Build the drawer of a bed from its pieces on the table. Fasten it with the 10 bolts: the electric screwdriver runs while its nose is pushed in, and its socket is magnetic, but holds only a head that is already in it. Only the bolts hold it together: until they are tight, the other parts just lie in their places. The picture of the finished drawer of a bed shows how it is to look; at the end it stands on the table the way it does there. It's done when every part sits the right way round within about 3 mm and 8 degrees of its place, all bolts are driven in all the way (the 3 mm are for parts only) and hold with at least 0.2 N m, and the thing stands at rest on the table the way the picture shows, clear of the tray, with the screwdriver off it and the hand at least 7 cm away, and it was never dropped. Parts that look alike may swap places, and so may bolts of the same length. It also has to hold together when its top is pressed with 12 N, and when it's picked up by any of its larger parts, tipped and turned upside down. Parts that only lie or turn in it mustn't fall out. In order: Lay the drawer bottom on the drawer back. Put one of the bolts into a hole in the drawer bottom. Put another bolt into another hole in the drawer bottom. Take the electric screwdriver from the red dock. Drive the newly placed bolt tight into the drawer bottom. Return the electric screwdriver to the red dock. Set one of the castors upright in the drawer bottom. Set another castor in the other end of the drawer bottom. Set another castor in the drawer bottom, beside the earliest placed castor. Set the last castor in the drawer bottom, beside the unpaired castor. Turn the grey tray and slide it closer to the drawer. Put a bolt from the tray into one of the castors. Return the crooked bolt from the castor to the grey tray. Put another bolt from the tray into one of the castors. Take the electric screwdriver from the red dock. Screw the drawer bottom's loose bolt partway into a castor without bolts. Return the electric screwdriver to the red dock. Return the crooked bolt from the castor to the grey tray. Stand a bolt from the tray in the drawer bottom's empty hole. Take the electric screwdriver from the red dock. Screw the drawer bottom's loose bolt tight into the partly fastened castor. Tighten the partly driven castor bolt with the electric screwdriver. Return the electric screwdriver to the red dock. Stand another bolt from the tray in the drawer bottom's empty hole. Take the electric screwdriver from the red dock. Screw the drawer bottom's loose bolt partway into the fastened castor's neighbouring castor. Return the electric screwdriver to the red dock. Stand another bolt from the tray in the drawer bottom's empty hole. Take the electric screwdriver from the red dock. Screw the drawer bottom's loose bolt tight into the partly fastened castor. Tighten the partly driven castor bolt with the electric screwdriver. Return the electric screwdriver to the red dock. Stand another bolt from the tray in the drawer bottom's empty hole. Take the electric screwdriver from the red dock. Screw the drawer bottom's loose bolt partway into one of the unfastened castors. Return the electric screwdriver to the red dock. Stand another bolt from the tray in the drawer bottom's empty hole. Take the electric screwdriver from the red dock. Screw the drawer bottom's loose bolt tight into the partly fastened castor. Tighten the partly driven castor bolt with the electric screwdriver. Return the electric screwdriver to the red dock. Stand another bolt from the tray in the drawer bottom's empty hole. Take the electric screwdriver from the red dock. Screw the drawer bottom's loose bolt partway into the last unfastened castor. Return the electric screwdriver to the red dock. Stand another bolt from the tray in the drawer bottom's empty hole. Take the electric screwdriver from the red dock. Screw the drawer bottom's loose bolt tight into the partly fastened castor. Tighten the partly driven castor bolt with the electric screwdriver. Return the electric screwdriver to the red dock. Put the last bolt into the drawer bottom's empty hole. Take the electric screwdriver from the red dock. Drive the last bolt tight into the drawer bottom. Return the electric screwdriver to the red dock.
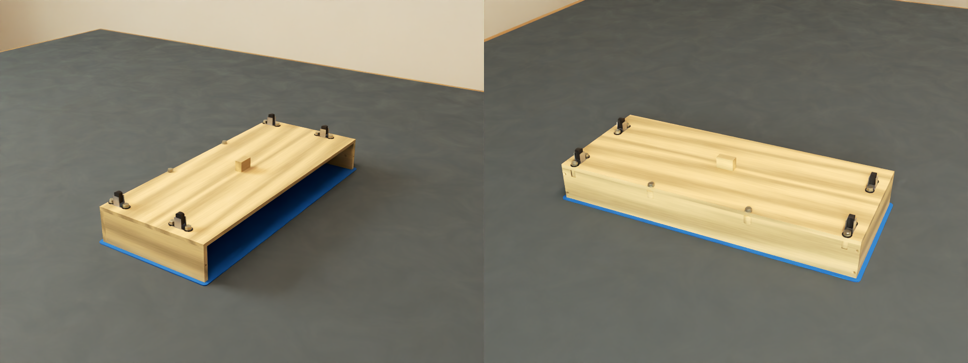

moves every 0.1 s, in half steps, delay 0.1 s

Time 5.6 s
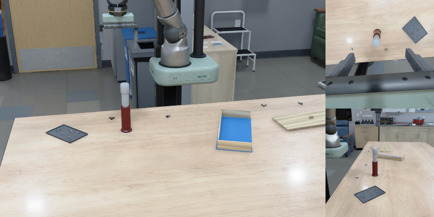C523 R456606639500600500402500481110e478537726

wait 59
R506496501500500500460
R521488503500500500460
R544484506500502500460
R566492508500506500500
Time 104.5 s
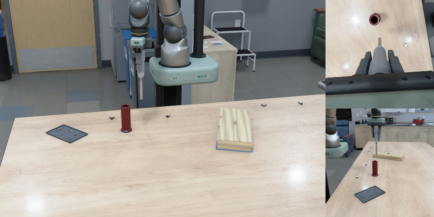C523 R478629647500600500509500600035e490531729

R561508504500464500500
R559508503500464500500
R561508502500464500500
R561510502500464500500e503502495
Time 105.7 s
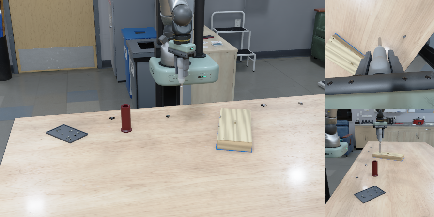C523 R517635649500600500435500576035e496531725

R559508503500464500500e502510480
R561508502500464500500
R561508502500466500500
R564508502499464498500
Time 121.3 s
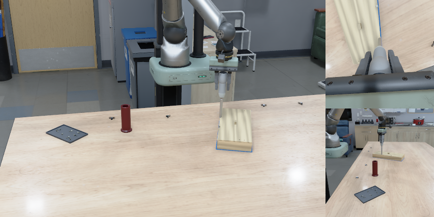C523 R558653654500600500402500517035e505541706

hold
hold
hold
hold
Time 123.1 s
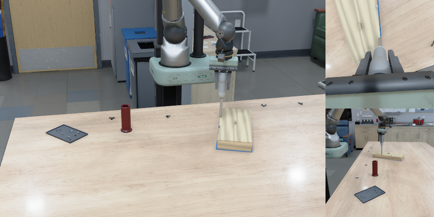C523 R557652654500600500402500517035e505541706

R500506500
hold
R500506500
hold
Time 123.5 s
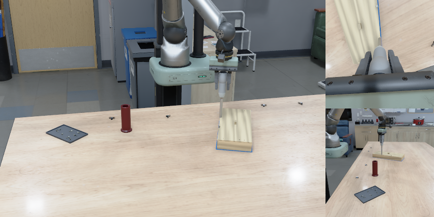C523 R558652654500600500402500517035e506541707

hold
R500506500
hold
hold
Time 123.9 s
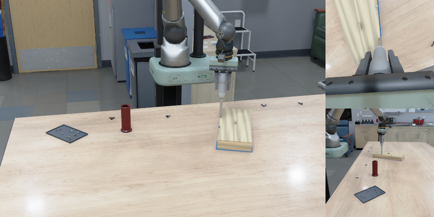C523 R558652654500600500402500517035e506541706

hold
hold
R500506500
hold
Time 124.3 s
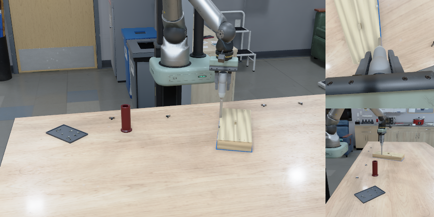C523 R558652654500600500401500517035e506541706

hold
R499506498
hold
R500506500
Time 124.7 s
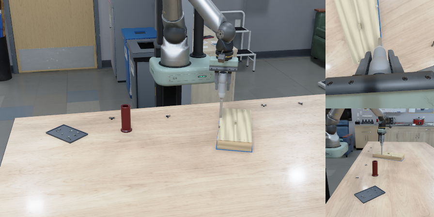C523 R558653654500600500402500517035e506541706

hold
hold
hold
hold
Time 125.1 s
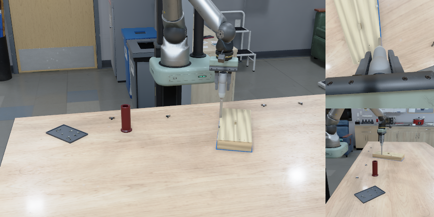C523 R558653654500600499402500517035e506541706

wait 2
R498502501
R497498500
R497498500
hold
R500500500
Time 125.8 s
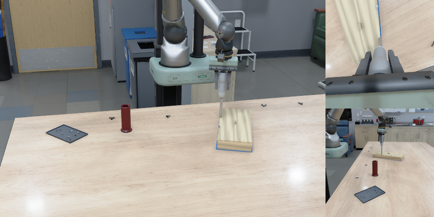C523 R557652654501600499402501517035e505541707

hold
hold
hold
hold
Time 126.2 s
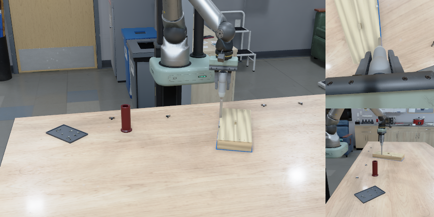C523 R557652654500600499402500517035e505541707

R496500501500498497500
R483502504499498486500
R469502507496500473500e434496523
R461506509495502465500
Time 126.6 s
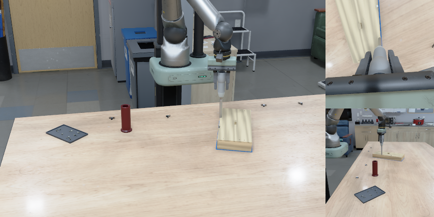C523 R556652654506600499402506516035e502540708

R461508509495500465500
R461512509493500467500
R462512508494500471500
R471508506496500480500
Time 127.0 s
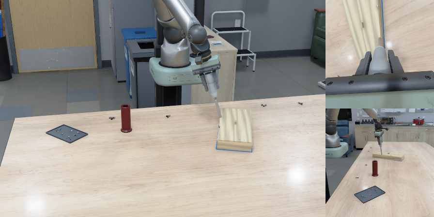C523 R546654656536593493408537516035e476544715

R480502504498500491500
R491496502501500504500
R502490499503500510500
R509486498503500513500
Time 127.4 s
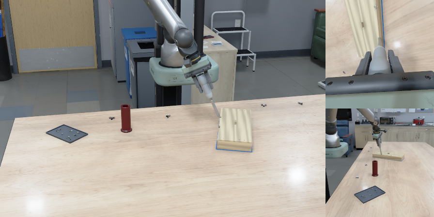C523 R543654657540591492410541515035e474544716

R510482497503500513500
R516478497503500516500
R520476496502500519500
R520478496502500519500
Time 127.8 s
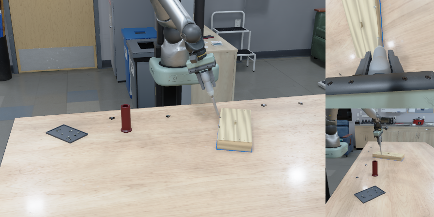C523 R546650656530595494406530516035e485539717

R516480494503500516500
R512484495503500513500
R509488498502500509500
R504494499
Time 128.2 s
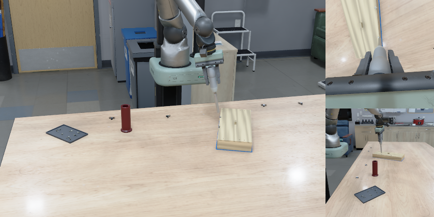C523 R549646655518598496403519517035e492537716

hold
R500498500
hold
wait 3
R497496500
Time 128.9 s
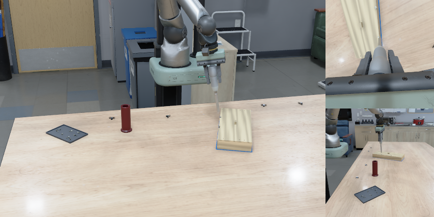C523 R550646655518598497403518517035e493537716

R490482500500502500500
R479468499501508502500
R460466499500516503500e494484534
R448474499500524503500
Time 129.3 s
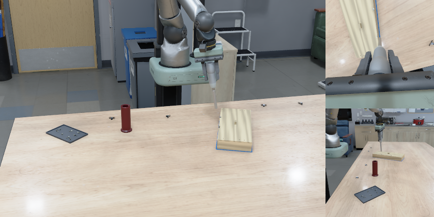C523 R545641655516599496404517523035e492535721

R444478502501530502500
R446482500503534503500
R446486500503536503500
R448488499503534503500
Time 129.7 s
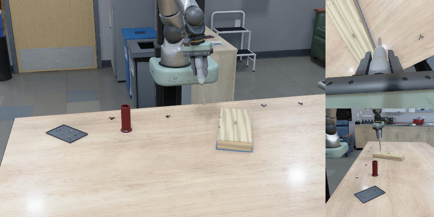C523 R532637655513599493413515547035e493531729

R448488496501534504500
R448488496501534504500
R449488498503534503500
R448490496503534503500
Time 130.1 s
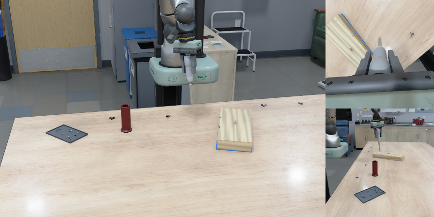C523 R521635655508599492427512568035e495529734

R447492495503534503500
R447492495501534502500e491500505
R448492494503534500500
R448492494504534502500
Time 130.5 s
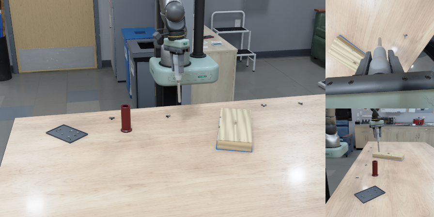C523 R510633653505599491445510583035e494528735

R447492492503534503500
R444492492503534503500
R444490492503534500500
R444490492503534500500
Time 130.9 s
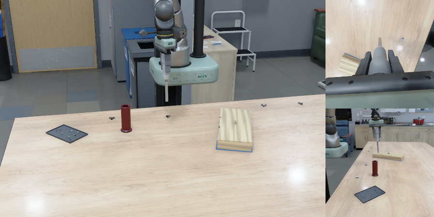C523 R497631651502600493472507596035e492529734

R442488493504534502500
R445490493504534502500
R445490493503534500500
R442490493503534500500
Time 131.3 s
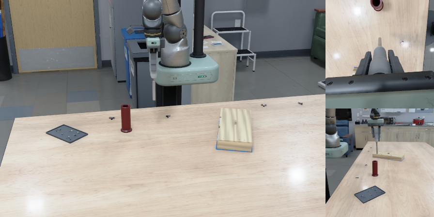C523 R485629649500600496498504600035e490530733

R442490493503534500500
R444490492503534500500e477510491
R444492492503534500500
R440496493503532500500
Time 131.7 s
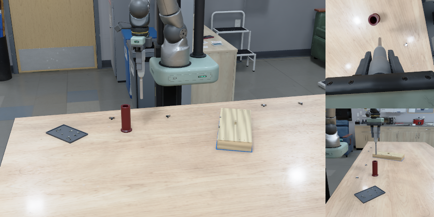C523 R472628648499600499524501597035e486532730

R440500493502524499500
R442504493502516499500
R458512496500510500500
R477516498
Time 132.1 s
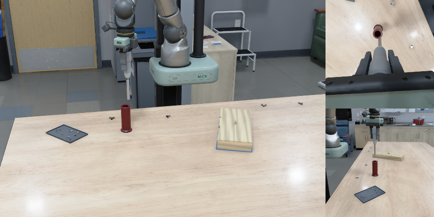C523 R460629646500600500537500593035e481535727

R492508499
hold
hold
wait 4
R500502500
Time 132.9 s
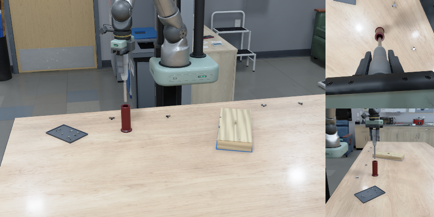C523 R459630646500600500537501593035e480535727

R501520502
R501538502
R500554500
R497562500
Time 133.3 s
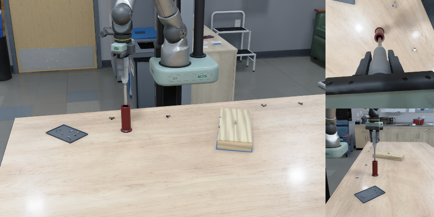C523 R459636646500600500537500593035e479537724

R498560501e478520479
R498554501
R500548500
R502544499
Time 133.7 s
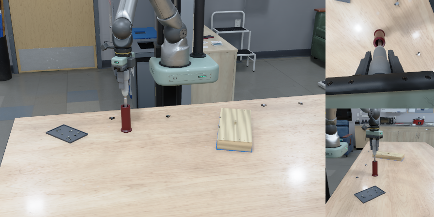C523 R459648646500600500537501593035e475540721

R500538500
R500532500
R500524500
R500518500
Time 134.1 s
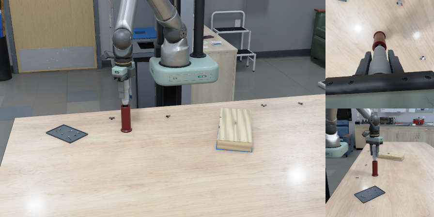C523 R459658646500600500537501593035e473544717

R500514500
R500510500
hold
hold
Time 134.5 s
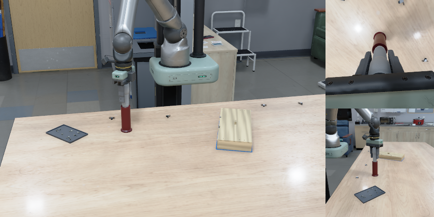C523 R459661646500600499537501593035e473545716

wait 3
R501502502502500499525
hold
R500500500
hold
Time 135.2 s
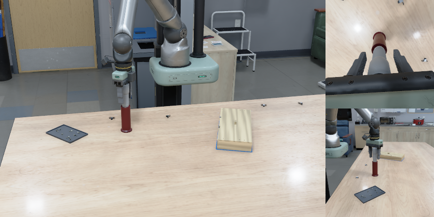C523 R459661646500600500537500593060e472545715

hold
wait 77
R500496500
R500482500e497484503
R500466500e496466501
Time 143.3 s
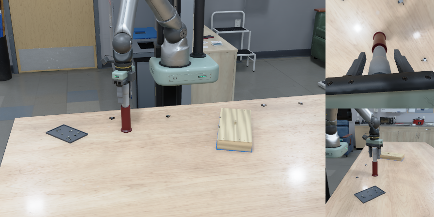C523 R459659646500600500537500593060e472544716

R500454500e499452498
R500450500e499448498
R500450500e499448498
R500460500e497456497
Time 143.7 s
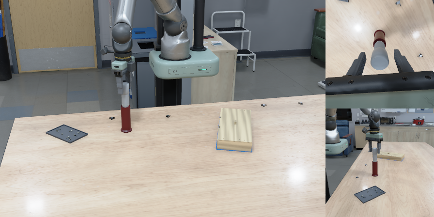C523 R459650646500600500537500593060e472536716

R500474500
Re497488497
hold
hold
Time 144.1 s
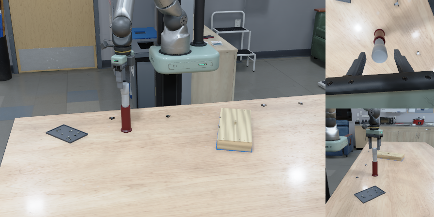C523 R459645646500600500537500593060e472530716

hold
hold
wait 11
R500498500
R501480502
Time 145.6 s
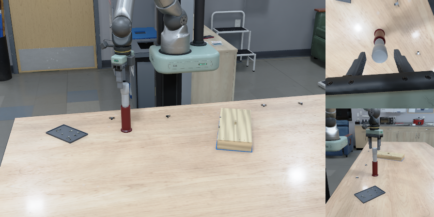C523 R459645646500600500537500593060e472530716

R505462503
R528466521496502493500
R553480539492502484484
R562494550488502473500
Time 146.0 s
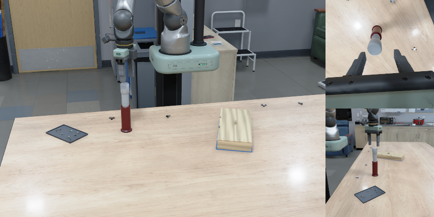C523 R465639651506600497538501592044e475524723

R565504550487504469500e476486556
R562514550485504466500
R565518553485502466500
R563522552485502466500
